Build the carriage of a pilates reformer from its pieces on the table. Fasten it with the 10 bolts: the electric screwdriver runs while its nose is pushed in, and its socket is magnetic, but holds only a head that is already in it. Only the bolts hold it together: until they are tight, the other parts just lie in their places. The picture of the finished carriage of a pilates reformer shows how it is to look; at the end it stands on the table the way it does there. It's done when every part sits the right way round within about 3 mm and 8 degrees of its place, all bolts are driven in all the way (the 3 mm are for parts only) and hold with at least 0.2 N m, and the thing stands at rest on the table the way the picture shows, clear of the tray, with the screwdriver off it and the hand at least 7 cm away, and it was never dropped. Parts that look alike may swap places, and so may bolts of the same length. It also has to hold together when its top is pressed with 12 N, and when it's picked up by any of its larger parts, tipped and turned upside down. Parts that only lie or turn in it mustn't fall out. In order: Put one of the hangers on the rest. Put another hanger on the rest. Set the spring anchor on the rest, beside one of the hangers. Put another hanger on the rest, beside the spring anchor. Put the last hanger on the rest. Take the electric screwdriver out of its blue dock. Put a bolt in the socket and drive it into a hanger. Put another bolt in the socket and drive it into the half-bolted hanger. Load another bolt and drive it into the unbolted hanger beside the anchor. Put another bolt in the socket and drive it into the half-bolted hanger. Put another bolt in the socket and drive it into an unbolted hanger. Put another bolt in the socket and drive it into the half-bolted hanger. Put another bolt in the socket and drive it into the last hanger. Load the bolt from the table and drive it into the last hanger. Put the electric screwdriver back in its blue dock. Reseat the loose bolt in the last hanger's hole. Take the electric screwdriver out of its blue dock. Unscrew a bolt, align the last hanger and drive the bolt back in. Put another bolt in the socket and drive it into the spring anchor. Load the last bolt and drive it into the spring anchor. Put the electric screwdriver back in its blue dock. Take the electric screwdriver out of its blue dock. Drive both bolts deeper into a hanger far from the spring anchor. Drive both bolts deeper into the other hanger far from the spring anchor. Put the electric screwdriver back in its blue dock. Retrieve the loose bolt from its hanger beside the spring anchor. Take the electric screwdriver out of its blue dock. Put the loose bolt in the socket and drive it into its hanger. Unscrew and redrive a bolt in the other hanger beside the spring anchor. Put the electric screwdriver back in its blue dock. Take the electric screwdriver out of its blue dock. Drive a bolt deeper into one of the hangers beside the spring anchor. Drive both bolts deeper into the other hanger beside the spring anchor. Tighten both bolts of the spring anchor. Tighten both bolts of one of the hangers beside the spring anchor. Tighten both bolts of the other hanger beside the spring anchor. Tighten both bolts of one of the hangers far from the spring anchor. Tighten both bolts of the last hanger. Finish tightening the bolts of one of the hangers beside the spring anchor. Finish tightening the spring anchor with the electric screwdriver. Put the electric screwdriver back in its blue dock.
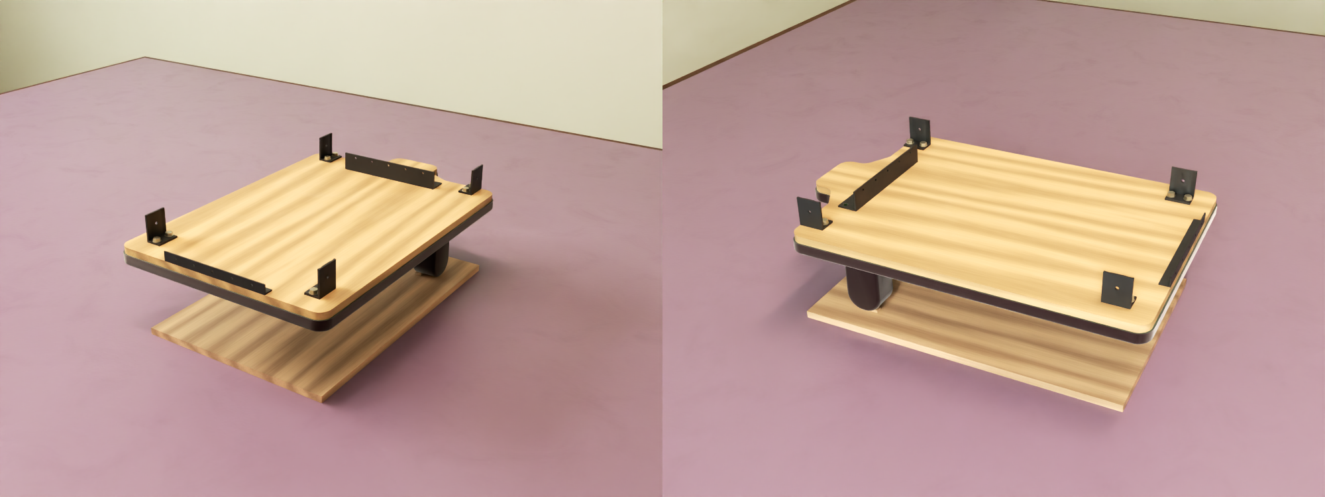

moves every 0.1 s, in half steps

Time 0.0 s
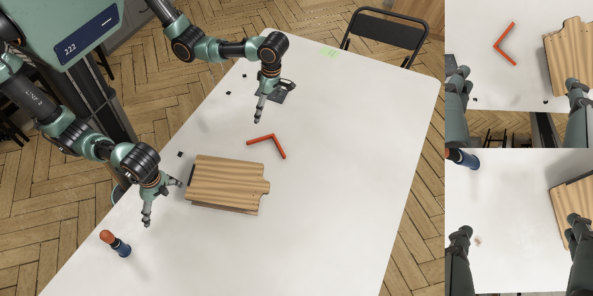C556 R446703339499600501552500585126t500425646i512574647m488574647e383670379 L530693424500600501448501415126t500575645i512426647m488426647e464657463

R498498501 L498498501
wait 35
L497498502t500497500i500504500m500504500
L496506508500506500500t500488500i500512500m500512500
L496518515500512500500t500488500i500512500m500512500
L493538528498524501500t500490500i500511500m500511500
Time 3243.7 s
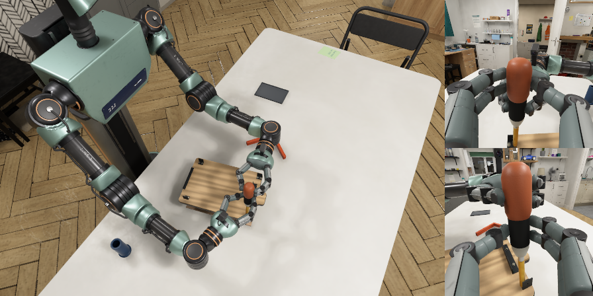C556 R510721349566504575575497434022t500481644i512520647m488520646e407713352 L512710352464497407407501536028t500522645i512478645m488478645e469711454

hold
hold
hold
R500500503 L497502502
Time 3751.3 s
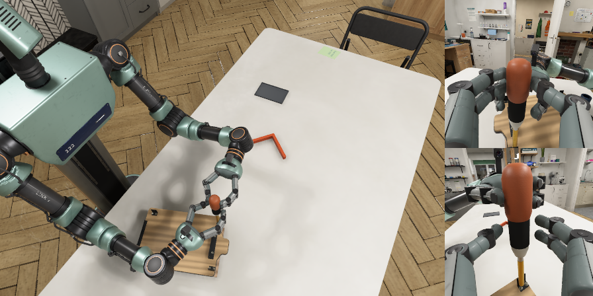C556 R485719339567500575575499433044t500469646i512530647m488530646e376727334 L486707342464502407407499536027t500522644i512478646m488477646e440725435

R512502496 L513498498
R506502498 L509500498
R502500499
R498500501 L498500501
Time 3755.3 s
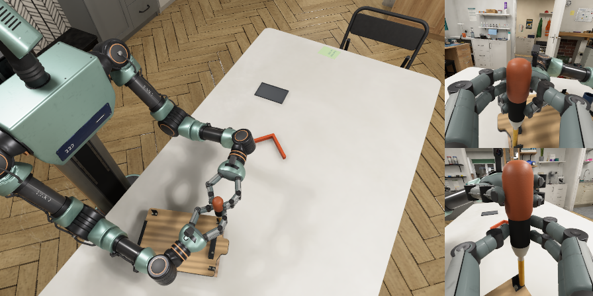C556 R486721339567500574574499433023t500481645i512521646m488521646e378726333 L488709341465502407406499535028t500522644i512478646m488478646e441724434

Lm500525491
hold
hold
Lm500525490
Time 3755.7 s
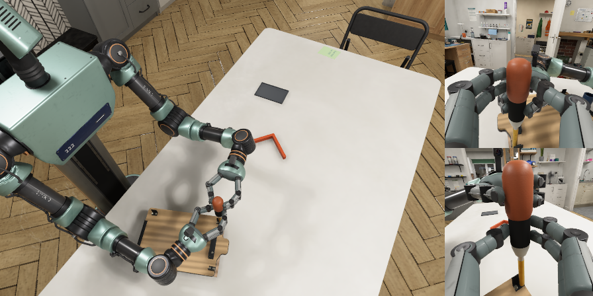C556 R486721339567500574574499433023t500481645i512521646m488521646e378726333 L488709341465502407406499535028t500522644i512478646m488477646e441724434

hold
hold
hold
hold
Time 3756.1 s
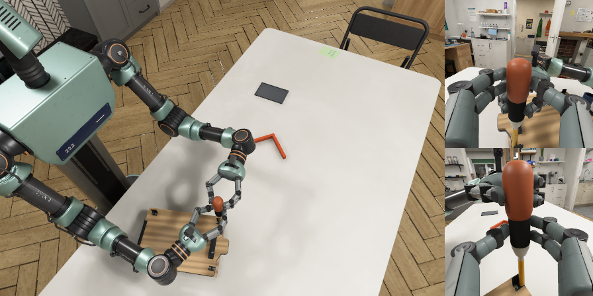C556 R486721339567500574574499433023t500481645i512521646m488521646e378726333 L488709341465502407406499535028t500522644i512478646m488477646e441724434

hold
hold
hold
hold
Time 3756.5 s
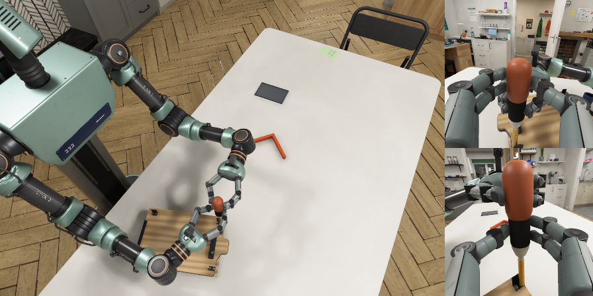C556 R486721339567500574574499433023t500481645i512521646m488521646e378726333 L488709341465502407406499535028t500522644i512478646m488477646e441724434

hold
hold
hold
hold
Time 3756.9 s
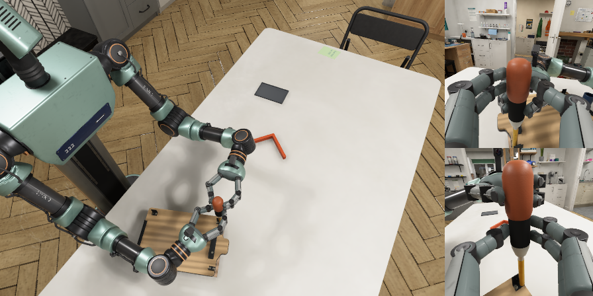C556 R486721339567500574574499433023t500481645i512521646m488521646e378726333 L488709341465502407406499535028t500522644i512478646m488477646e441724434

hold
hold
hold
hold
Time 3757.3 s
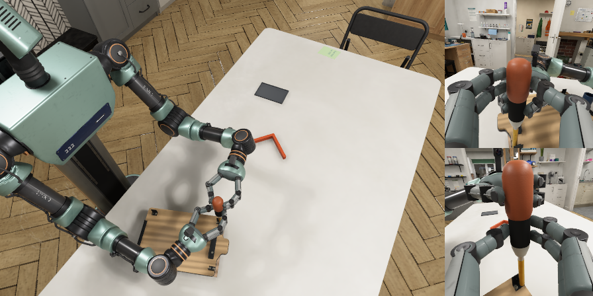C556 R486721339567500574574499433023t500481645i512521646m488521646e378726333 L488709341465502407406499535028t500522644i512478646m488477646e441724434

hold
hold
hold
hold
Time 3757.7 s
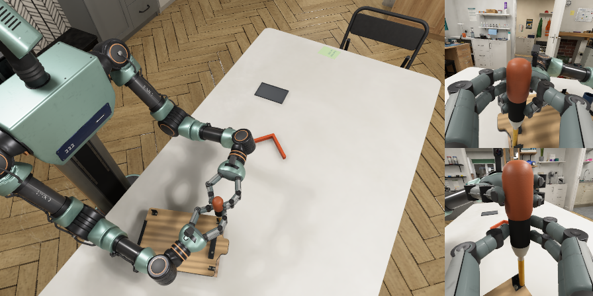C556 R486721339567500574574499433023t500481645i512521646m488521646e378726333 L488709341465502407406499535028t500522644i512478646m488477646e441724434

hold
hold
hold
hold
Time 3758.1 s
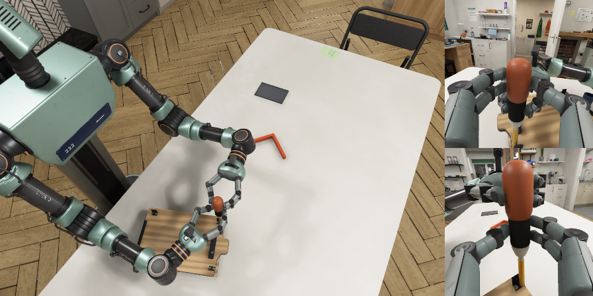C556 R486721339567500574574499433023t500481645i512521646m488521646e378726333 L488709341465502407406499535028t500522644i512478646m488477646e441724434

R497502500 L498502501
R497506500t500531484 L498508501
R497510500 L496512501
R497510500 L497512500
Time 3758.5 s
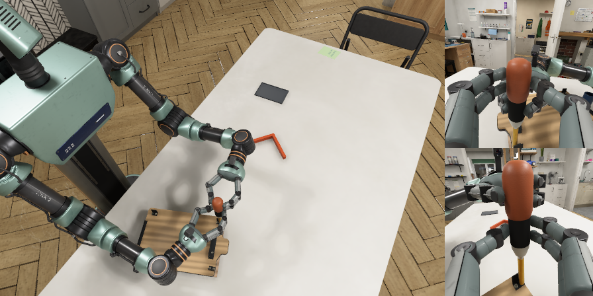C556 R486722339567499575575499433023t500481645i512521646m488520646e378726333 L488710341465502406406499535028t500522644i512478646m488477646e441724434

R498510501 L498512501
hold
hold
hold
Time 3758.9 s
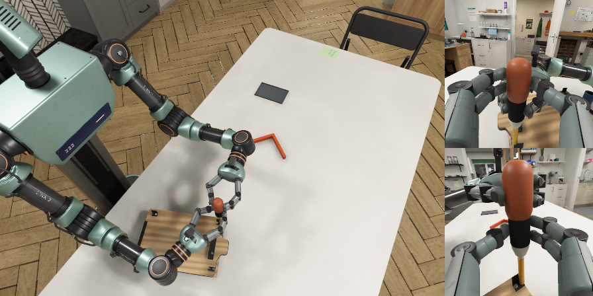C556 R486723339567499574574499433023t500481645i512521646m488520646e378726333 L488711341465502407406499535028t500522644i512478646m488477646e441724434

R497500500
hold
R497496500 L498498501
R499490498 L498492501
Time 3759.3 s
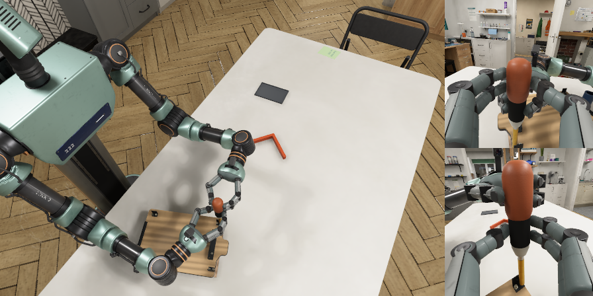C556 R486723339567500574574499433023t500481645i512521646m488520646e378726333 L488711341465502407406499535028t500522644i512478646m488477646e441724434

R500488500 L498490501
R497488500 L498490501
R497490500
hold
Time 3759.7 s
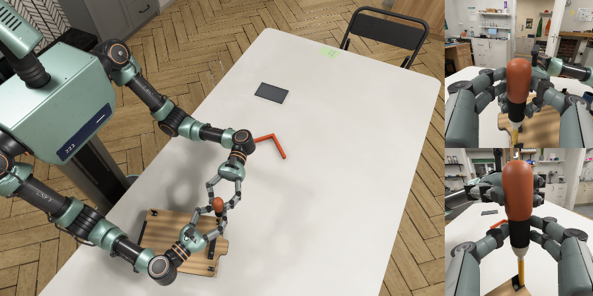C556 R487722339567500575575500433023t500481645i512521646m488520646e378726333 L488710341465502407406499535028t500522644i512478646m488477646e441724434

hold
hold
hold
hold
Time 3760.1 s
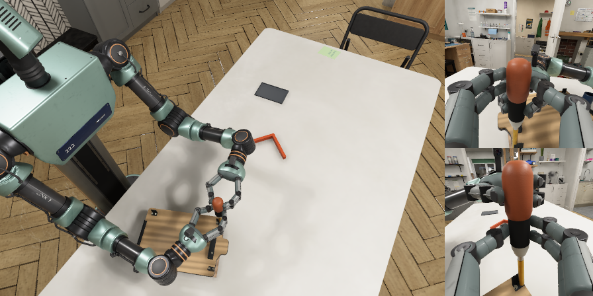C556 R486722339567500575575499433023t500481645i512521646m488520646e378726333 L488709341465502407407499535028t500522644i512478646m488477646e441724434

hold
hold
R497496500500498500500t500523490i500480493m500480493 L497498502
R498496501500492500500t500507498i500494499m500494499 L497498502500494500500
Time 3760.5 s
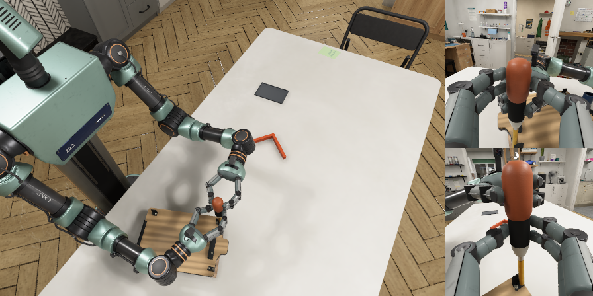C556 R486722339566500575575500434023t500481645i512521646m488520646e378726333 L488709341465502406406499535028t500522644i512478646m488477646e441724434

R500494500499488498500t500499500i500501500m500501500 L495496504499488498500
R498494501499490498500t500498500i500502500m500502500
Rt500498500i500503500m500503500 L496496501
R497494502t500496500i500505500m500505500 L497496500500500500500
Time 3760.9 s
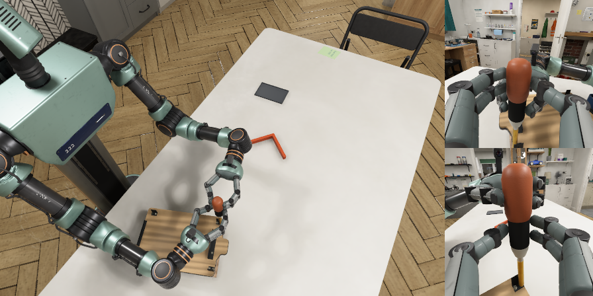C556 R487721339562500579579499438029t500477646i512523647m488523646e381724331 L488709341470502405405500530028t500522644i512477646m488477646e438726435

R497496500t500491500i500508500m500508500 L497494500
Ri500506500m500506500 L500494500
R497498500t500495500 L500494500
L497492500
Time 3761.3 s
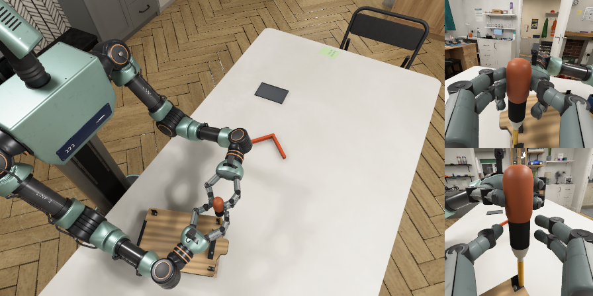C556 R487721339562500579579499438043t500469646i512530647m488529647e381724331 L488709341470502405405499530028t500522644i512477646m488477646e438726435

R497494500 L496490501
R496494501
R496492501 L498492501
R497492502500504500500 L498492501500504500500
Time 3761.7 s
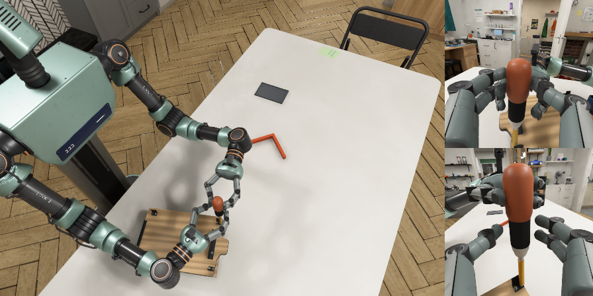C556 R486720339562500579579499438044t500469646i512530647m488530647e381724331 L488708341469502405405500531028t500522644i512477646m488477646e438726435

R497492502500508500500 L500490500500506500500
R497492502500508500500 L500490500500508500500
R497492502502508499500 L498492501500508500500
L498492501
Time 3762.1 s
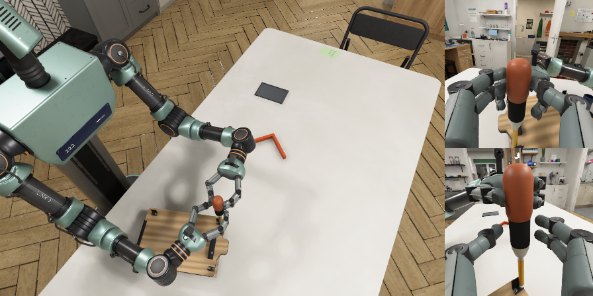C556 R486718339566499575575499434044t500469646i512530647m488530647e378726333 L488707341464502407407499536028t500522644i512477646m488477646e441724434

hold
R498496501500500500500
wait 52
R496498501 L496498501
R490498503 L490498500
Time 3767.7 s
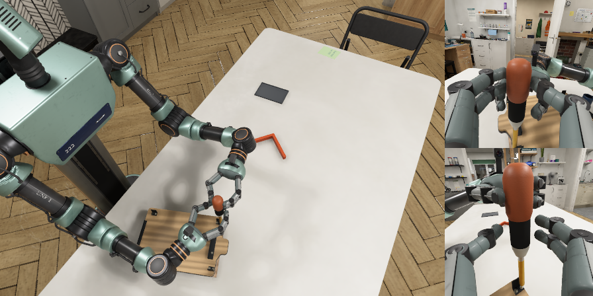C556 R486718339567499575575499433044t500469646i512530647m488530647e378726333 L488707341464502407407499536028t500522644i512477646m488477646e441723434

R484500502 L484498502
R480502503 L480500503
R481502501500498500500 L481502504
R487502502 L485502503
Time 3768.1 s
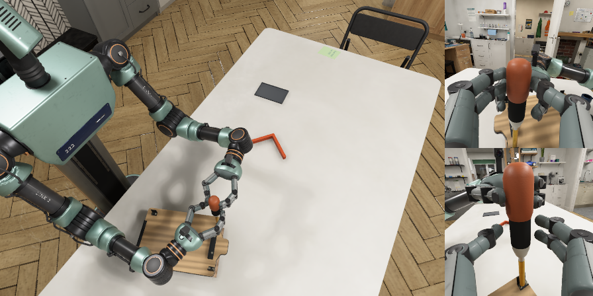C556 R483719339566500575575499434044t500469646i512530647m488530647e375728334 L485707341464502407407500536028t500522644i512477646m488477646e439725434

R494500502
R498502501 L497500502
R498504501 L500502503
R498504501 L500502503
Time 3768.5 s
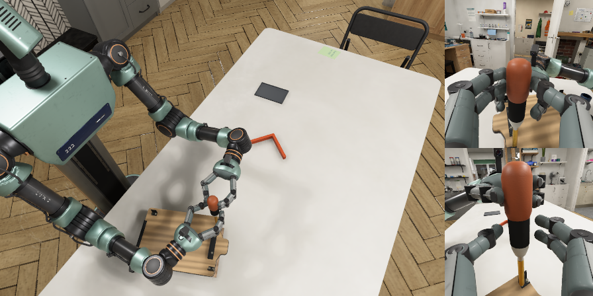C556 R483720339566499575575499434044t500469646i512530647m488530647e375728334 L485708341464502407407500536028t500522644i512477646m488477646e438726435

R498504501t500505500i500495500m500495500 L498502501
R498502501 L498502501
R498502501t500505500i500495500m500495500
Rt500506500i500495500m500495500
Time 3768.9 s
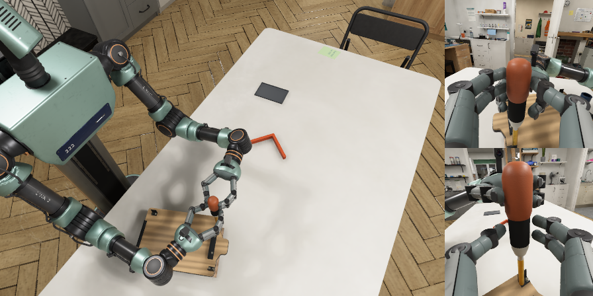C556 R483721339566499575575499434035t500474646i512526647m488525646e375728334 L485709342464502407407499536028t500522644i512477646m488477646e438726435

Rt500505500i500495500m500495500
Rt500505500i500495500m500495500
Rt500505500i500495500m500495500
Rt500503499i500498499m500498499
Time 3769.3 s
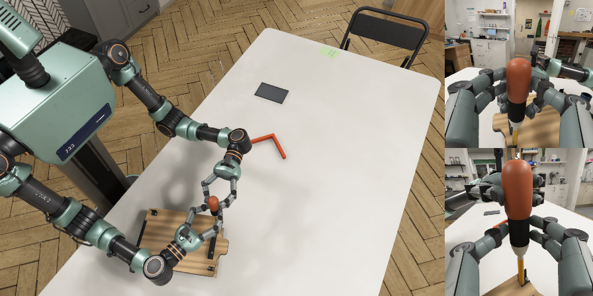C556 R483721339566499575575499434026t500478646i512522647m488522647e375728334 L485709342464502407407500536028t500522644i512478646m488477646e438726435

Rt500516494i500488496m500488496
Rt500528486i500478491m500479491
Rt500533481i500473488m500474488 Lm500526489
Rt500532482m500474489
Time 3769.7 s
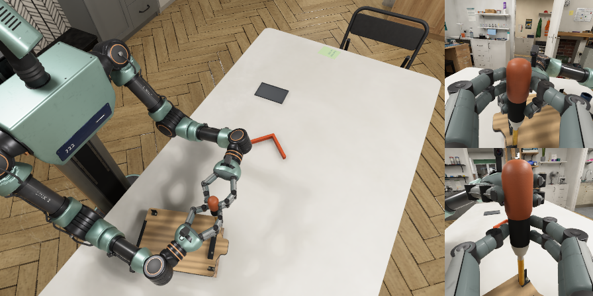C556 R483721339566500575575499434023t500481645i512521646m488520646e375728334 L485709342464502407407500536028t500522644i512478646m488477646e438726435

Ri500473489m500473489
hold
hold
hold
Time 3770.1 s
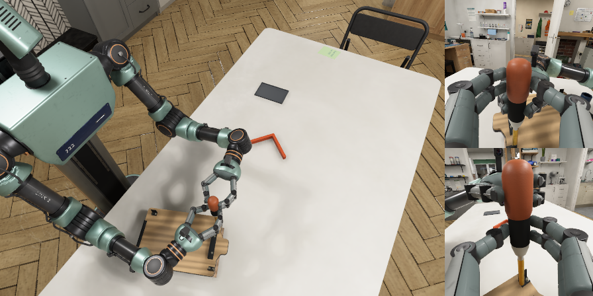C556 R483721339566500575575499434023t500481645i512521646m488520646e375728334 L485709342464502407407500536028t500522644i512478646m488477646e438726435

hold
hold
hold
hold
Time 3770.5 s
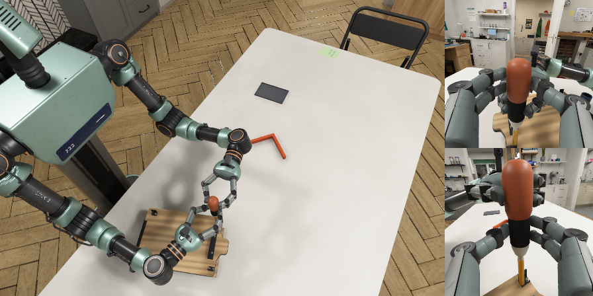C556 R483721339566500575575499434023t500481645i512521646m488520646e375728334 L485709342464502407407500536028t500522644i512478646m488477646e438726435

hold
hold
hold
hold
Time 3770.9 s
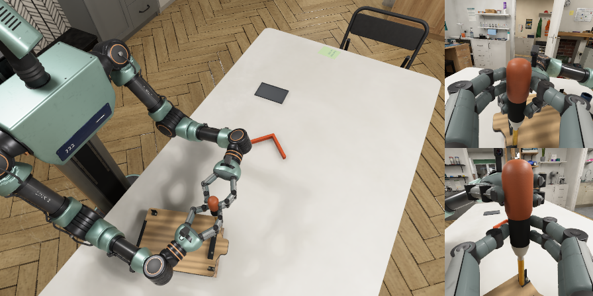C556 R483721339566500575575499434023t500481645i512521646m488520646e375728334 L485709342464502407407500536028t500522644i512478646m488477646e438726435

hold
hold
hold
hold
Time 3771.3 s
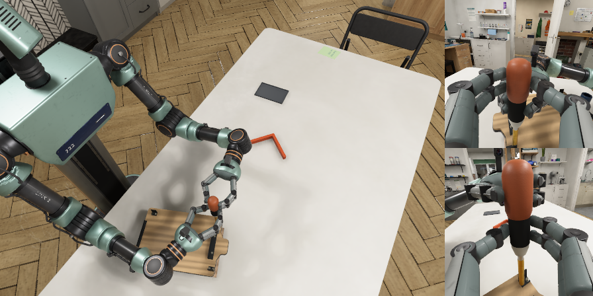C556 R483721339566500575575499434023t500481645i512521646m488520646e375728334 L485709342464502407407500536028t500522644i512478646m488477646e438726435

hold
hold
hold
hold
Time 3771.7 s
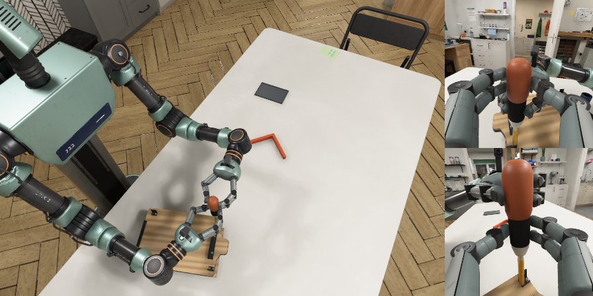C556 R483721339566500575575499434023t500481645i512521646m488520646e375728334 L485709342464502407407500536028t500522644i512478646m488477646e438726435

Ri500473488
hold
hold
hold
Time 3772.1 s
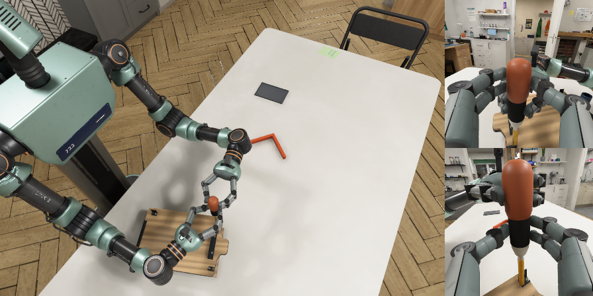C556 R483721339566500575575499434023t500481645i512521646m488520646e375728334 L485709342464502407407500536028t500522644i512478646m488477646e438726435

hold
hold
hold
hold
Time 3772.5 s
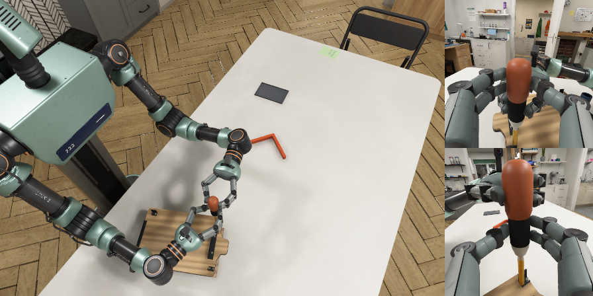C556 R483721339566500575575499434023t500481645i512521646m488520646e375728334 L485709342464502407407500536028t500522644i512478646m488477646e438726435

hold
hold
hold
hold
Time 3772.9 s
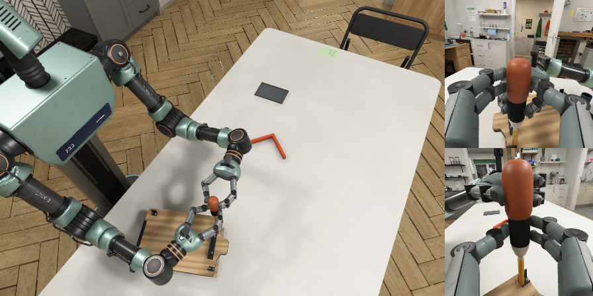C556 R483721339566500575575499434023t500481645i512521646m488520646e375728334 L485709342464502407407500536028t500522644i512478646m488477646e438726435

Rt500531483
hold
hold
hold
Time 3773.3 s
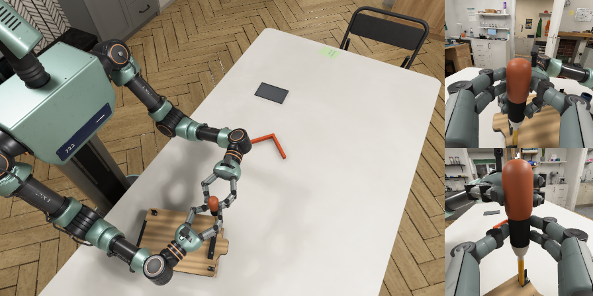C556 R483721339566500575575499434023t500481645i512521646m488520646e375728334 L485709342464502407407500536028t500522644i512478646m488477646e438726435

hold
hold
hold
hold
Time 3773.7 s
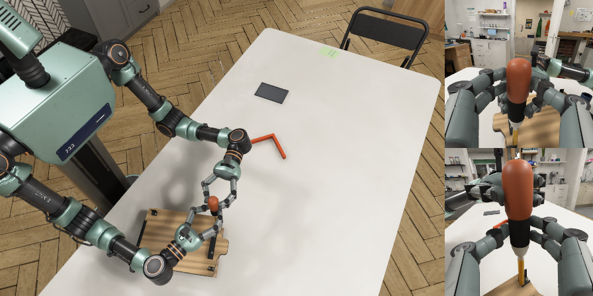C556 R483721339566500575575499434023t500481645i512521646m488520646e375728334 L485709342464502407407500536028t500522644i512478646m488477646e438726435

hold
hold
hold
hold
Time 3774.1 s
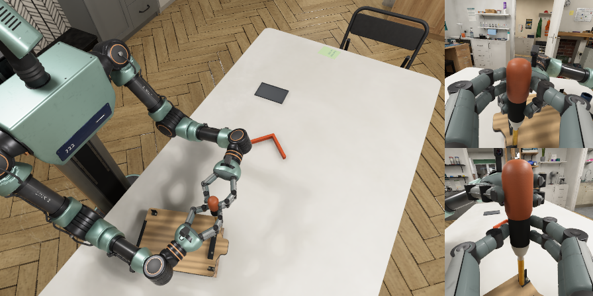C556 R483721339566500575575499434023t500481645i512521646m488520646e375728334 L485709342464502407407500536028t500522644i512478646m488477646e438726435

hold
hold
hold
Rm500473488
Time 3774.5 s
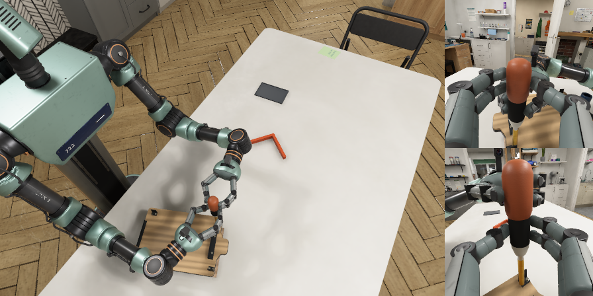C556 R483721339566500575575499434023t500481645i512521646m488520646e375728334 L485709342464502407407500536028t500522644i512478646m488477646e438726435

hold
hold
R496500501 L497502502
R496504501 L497506500
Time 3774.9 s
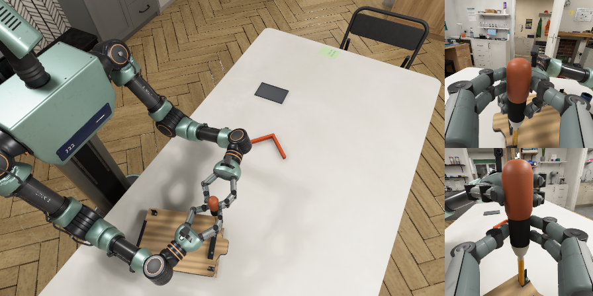C556 R483721339566499575575499434023t500481645i512521646m488520646e375728334 L485709342464502407407500536028t500522644i512478646m488477646e438726435

R497508500 L497510500
R497508500 L498510501
R497508500 L498510501
L498508501
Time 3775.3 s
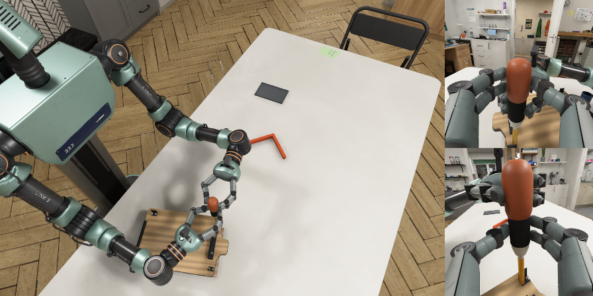C556 R483723339566499575575499434023t500481645i512521646m488520646e375728334 L485710342464502407407500536028t500522644i512478646m488478646e438726435

hold
hold
hold
hold
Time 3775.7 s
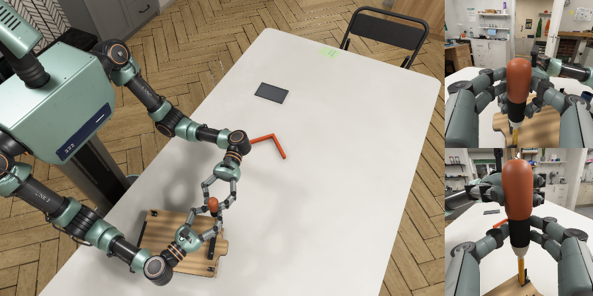C556 R483723339566499575575499434023t500481645i512521646m488520646e375728334 L485711341464502407407500536028t500522644i512478646m488478646e438726435

R498496501 L498498501
R498490501 L498492501
R498488501 L498490501
R497490500 L498492501
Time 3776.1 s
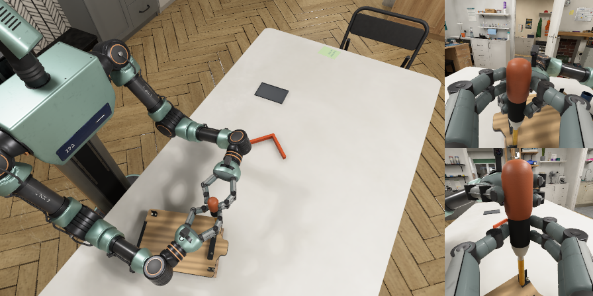C556 R483722339566500575575500434023t500481645i512521646m488520646e375728334 L485710341464502407407499536028t500522644i512478646m488478646e438726435

L497492502
R496492501
hold
hold
